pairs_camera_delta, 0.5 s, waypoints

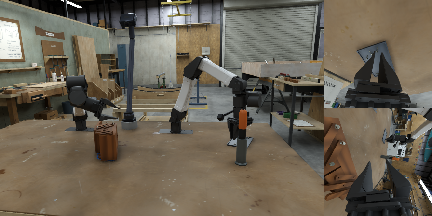R -201 23 1020, 90 34 28, 34 -94 2, 40. L 341 139 1090, 8 98 17, -43 -12 89, 16. Camera 419, -3 -98 -21

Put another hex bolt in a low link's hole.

R: position x=+0 y=+0 z=+0 | L: position x=+12 y=+17 z=+6 rotation rx=+1.5 ry=-2.7 rz=+1.2
